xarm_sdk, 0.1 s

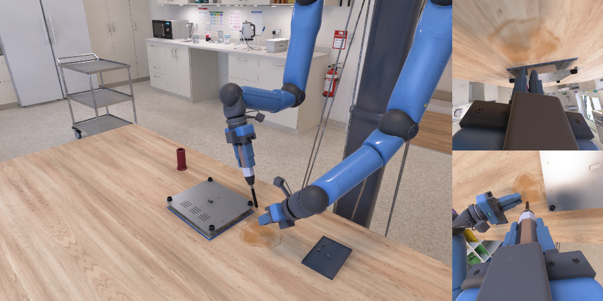R 438 -120 224, 0 37 -93, 0 -93 -37, 33. L 447 -17 61, 7 -70 -71, 95 -16 26, 9. Base. Camera 1034 516 694, -56 -70 -44, -78 63 0
right.set_servo_cartesian([437.7, -119.5, 224.4, -158.4, -0.2, -0.2])
right.set_gripper_position(294)
left.set_servo_cartesian([447.5, -17.0, 60.9, 160.3, 40.9, 67.4])
left.set_gripper_position(84)
base.move(0.0, 0.0, 0.0)

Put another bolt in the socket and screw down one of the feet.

right.set_servo_cartesian([425.2, -123.5, 226.0, -165.7, -0.1, 0.3])
right.set_gripper_position(207)
left.set_servo_cartesian([445.5, -21.3, 62.7, 148.2, 30.7, 52.2])
left.set_gripper_position(87)
base.move(0.0, -0.1, 0.0)
